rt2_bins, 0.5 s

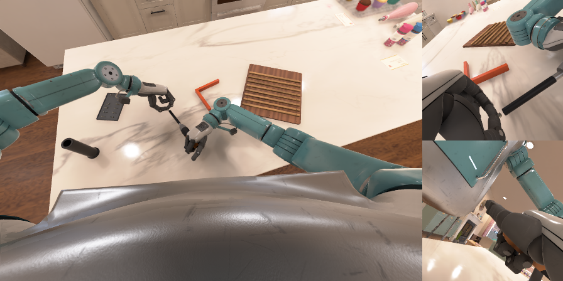R 286 71 43, -59 48 -66, -36 57 74, 0, tips 67 94 79, 22 42 70, 5 35 59. L 488 153 53, -28 -19 -94, -55 83 0, 0, tips 18 -39 106, 19 -51 108, 6 -45 63. Base. Head -4 68. Camera 135 -4 550, 37 -3 -93, -7 -100 0

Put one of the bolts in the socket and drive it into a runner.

0 128 128 128 128 128 128 255 128 128 128 128 128 128 128 128 128 127 125 127 128 128 126 255 128 128 128 128 128 128 128 128 128 128 128 128 128 128
